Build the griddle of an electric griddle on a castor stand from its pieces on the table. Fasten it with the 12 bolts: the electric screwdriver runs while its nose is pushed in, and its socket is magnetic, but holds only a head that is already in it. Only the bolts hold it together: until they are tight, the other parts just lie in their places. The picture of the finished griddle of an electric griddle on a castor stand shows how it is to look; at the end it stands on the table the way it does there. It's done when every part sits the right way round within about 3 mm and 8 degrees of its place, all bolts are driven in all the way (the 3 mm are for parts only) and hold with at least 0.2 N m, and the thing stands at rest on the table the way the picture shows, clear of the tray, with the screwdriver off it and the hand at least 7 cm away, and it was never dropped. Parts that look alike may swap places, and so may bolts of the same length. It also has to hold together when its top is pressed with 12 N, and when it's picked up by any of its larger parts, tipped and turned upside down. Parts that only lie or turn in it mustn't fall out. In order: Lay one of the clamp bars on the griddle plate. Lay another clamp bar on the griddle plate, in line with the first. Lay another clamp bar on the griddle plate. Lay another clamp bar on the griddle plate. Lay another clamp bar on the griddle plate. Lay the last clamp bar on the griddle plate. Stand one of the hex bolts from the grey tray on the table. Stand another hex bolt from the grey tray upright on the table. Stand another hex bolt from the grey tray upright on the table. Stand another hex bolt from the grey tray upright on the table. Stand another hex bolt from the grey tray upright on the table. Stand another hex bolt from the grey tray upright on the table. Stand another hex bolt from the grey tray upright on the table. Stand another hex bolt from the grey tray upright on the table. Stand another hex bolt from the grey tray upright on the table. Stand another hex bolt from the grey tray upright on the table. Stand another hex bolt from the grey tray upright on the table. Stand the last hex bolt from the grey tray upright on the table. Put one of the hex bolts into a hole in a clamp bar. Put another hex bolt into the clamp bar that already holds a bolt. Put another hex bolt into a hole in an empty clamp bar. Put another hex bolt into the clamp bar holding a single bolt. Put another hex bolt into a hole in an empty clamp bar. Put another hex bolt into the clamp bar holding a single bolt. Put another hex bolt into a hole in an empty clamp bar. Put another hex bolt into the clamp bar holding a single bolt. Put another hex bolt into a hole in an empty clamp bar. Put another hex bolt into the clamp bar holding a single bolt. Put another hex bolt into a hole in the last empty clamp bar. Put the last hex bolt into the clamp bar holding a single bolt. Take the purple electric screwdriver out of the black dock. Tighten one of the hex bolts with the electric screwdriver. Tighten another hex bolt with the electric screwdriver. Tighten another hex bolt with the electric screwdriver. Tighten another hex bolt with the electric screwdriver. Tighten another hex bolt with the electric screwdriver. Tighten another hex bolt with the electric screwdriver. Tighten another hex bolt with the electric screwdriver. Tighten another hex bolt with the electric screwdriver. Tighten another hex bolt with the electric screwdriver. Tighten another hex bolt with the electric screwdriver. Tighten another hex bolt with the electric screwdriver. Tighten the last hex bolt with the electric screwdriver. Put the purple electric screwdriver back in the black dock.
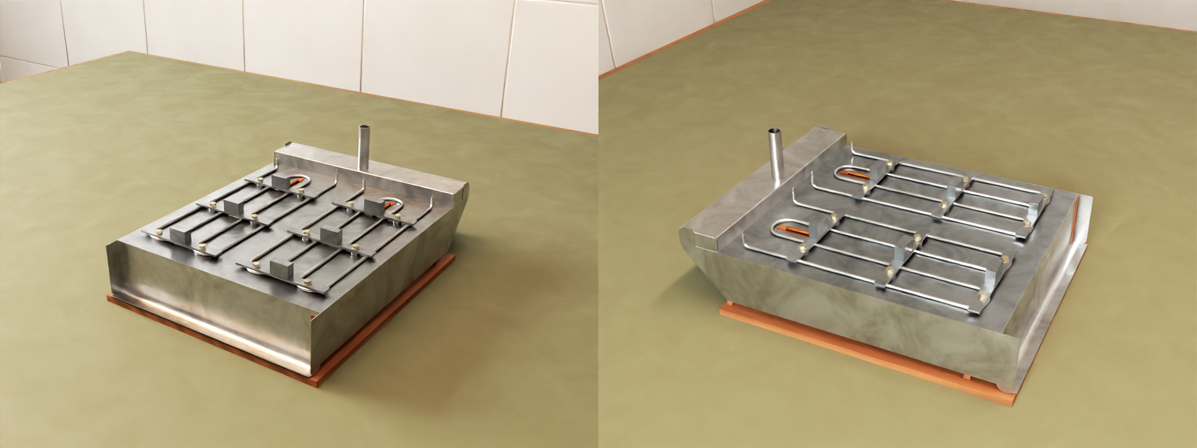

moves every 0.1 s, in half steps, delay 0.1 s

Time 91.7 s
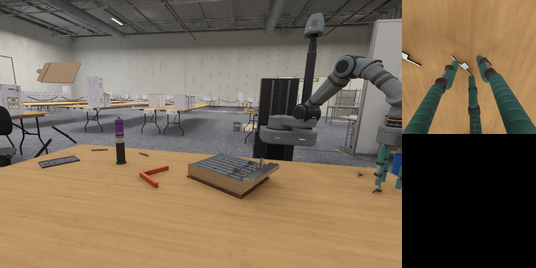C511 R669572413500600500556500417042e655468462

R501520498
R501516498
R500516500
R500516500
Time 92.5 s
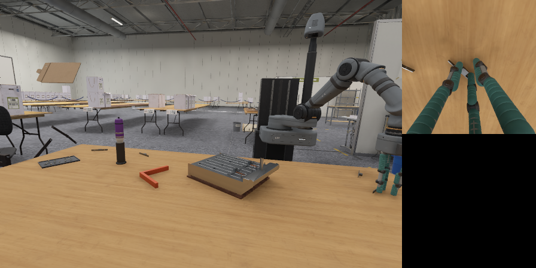C511 R669579413500600499556500417029e656470459

hold
R499500502
hold
hold
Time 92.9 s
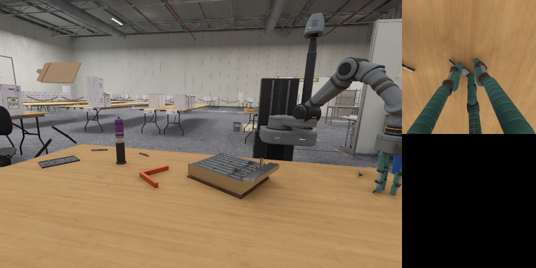C511 R669579413500600499556500417029e656470460

hold
hold
hold
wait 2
R500500500500500500491
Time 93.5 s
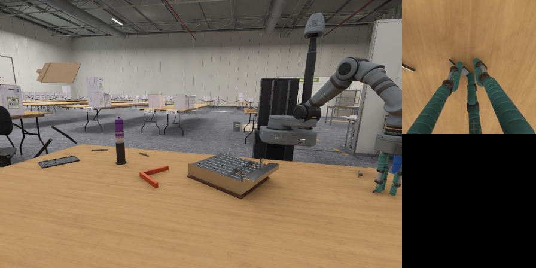C511 R669579413500600499556500417029e656470460

hold
hold
hold
hold
hold
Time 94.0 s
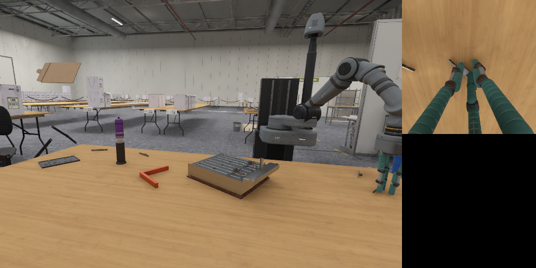C511 R669579413500600499556500417022e656470460

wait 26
R500500500500500500493
R500498500
R500494500
R500486500
R500478500500500500504
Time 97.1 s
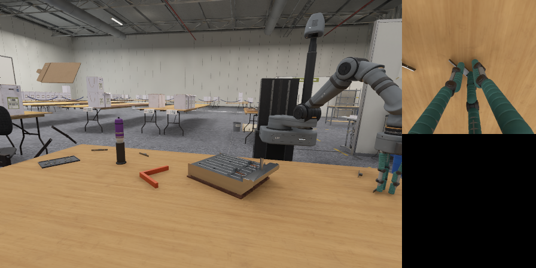C511 R669577413500600499556500417021e656469460

R500472500
R497464500
R486466505498500496500
R474476511493498492500
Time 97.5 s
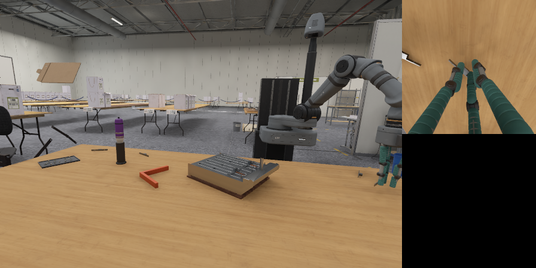C511 R668570414501600498556498417021e654466464

R458488519488496486500
R442496524484494481500
R433500530482492477500
R429500532481492476500
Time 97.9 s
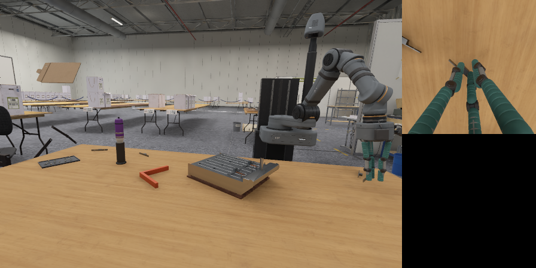C511 R656569419515598486558480421021e642457472

R432498531481494478500
R434500531483494480500
R438502529483494482500
R437502528482494481500
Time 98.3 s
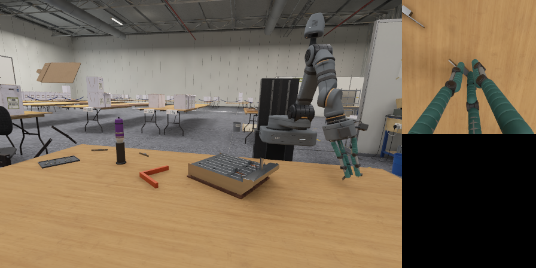C511 R643569425528593475557463427021e629453478

R434502528480494480500e429506502
R428502526478492479500e420516497
R424504531476492479500e400528497
R418504533472492477500e376538505
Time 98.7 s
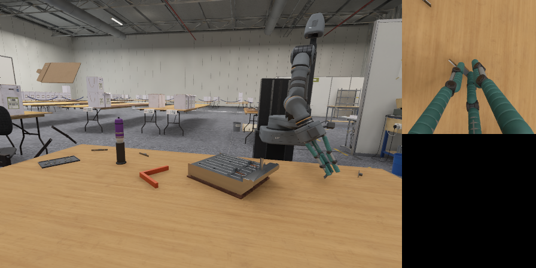C511 R625569432545580460552440439021e606456479

R414502535472492477500e364550515
R414502535472492477500e364560528
R416504535472494477500
R419504534474496478500e368570539
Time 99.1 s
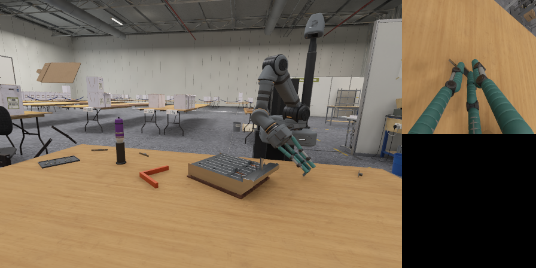C511 R607570440560560447541420457021e576469484

R427504530477496480500
R442506527479496484500
R460508517486498489500
R473510510492500494500
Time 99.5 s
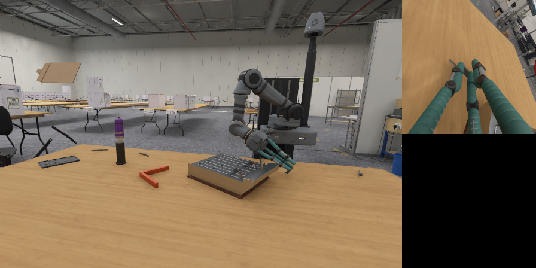C511 R593571446568542441531409471021e555482492

R486518505497500498500
R496524502498500499500
R500520500
R500514500
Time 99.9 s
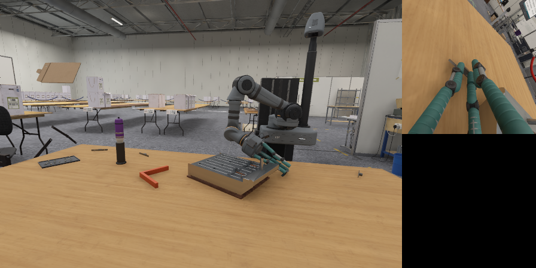C511 R592575446569540440529408473021e550488493

R499510502
R500508500
hold
R500500500
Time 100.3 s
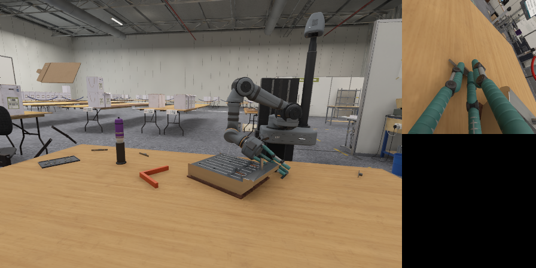C511 R591577446569540440530408473021e550489492

hold
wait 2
R500500500500500500514
R500500500500500500509
hold
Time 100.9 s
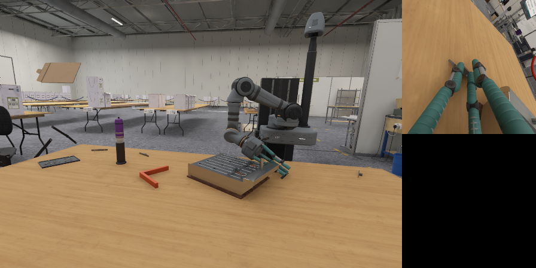C511 R591577446569540440530408473026e550489492

hold
hold
R500496500
R500492500
R500486500
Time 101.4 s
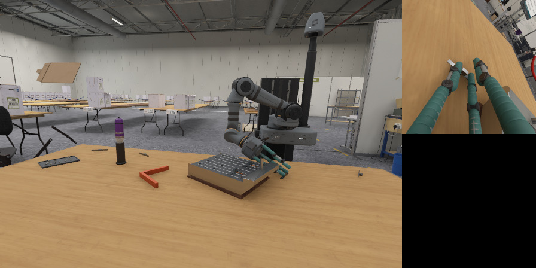C511 R591576446569540440530408473030e550488493

R500480500500500503500
R500484500503498510500
R500490500505496514500
R500494500507496518500
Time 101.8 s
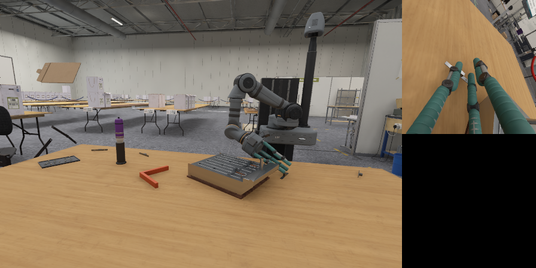C511 R591573446567544441535410472030e555481492

R500496500509494524531
R500496500510492530500
R500496500512492531500
R500496500513490532500
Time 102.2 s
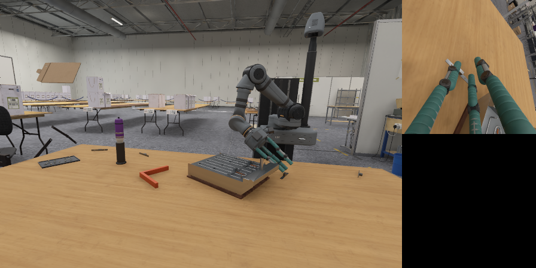C511 R591571446560561448553421468046e569470490

R501496498513490532500
R501496498514488531500
R498496499514488531500
R498496499514488531500
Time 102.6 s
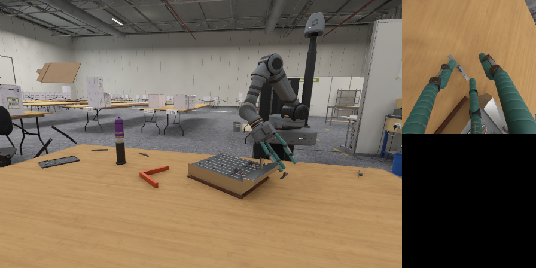C511 R591571446546579460572440466061e586460487

R503496500516486529500
R503496500517486528500
R498496499517486528500
R498496499518486529500
